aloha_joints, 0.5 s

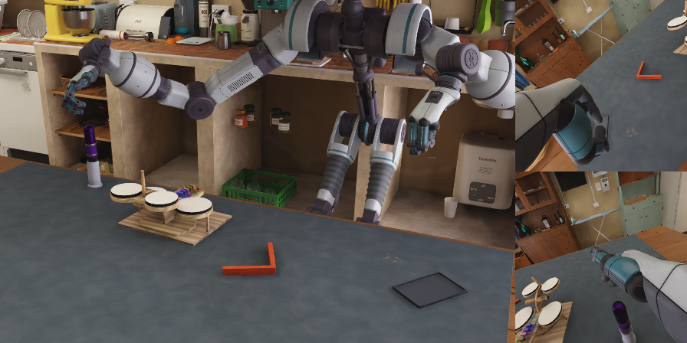R joints 55 46 23 81 73 -85 18, 743 -625 1029, 21 70 -68, 96 -29 -1, 0, tips 84 118 98, 33 100 130, 7 105 138. L joints 68 67 -23 115 66 -79 24, 690 400 1036, 0 0 -100, -99 17 0, 0, tips 24 -44 134, 27 -72 135, 9 -54 93. Torso joints 420. Base. Camera 2140 709 1547, -82 -44 -37, -47 88 0
[1.185, 1.178, -0.410, 2.011, 1.147, -1.382, 0.413, 0.00, 0.024, -0.044, 0.134, 0.027, -0.072, 0.135, 0.009, -0.054, 0.093, 0.963, 0.807, 0.399, 1.409, 1.282, -1.477, 0.316, 0.00, 0.084, 0.118, 0.098, 0.033, 0.100, 0.130, 0.007, 0.105, 0.138, 0.420, 0.000, 0.000, 0.000]

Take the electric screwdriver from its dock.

[1.186, 1.178, -0.410, 2.011, 1.147, -1.383, 0.413, 0.00, 0.025, -0.044, 0.133, 0.027, -0.072, 0.135, 0.009, -0.054, 0.093, 0.980, 0.653, 0.571, 1.248, 1.583, -1.538, 0.339, 0.00, 0.083, 0.117, 0.099, 0.033, 0.100, 0.130, 0.007, 0.106, 0.138, 0.420, 0.000, 0.000, 0.000]
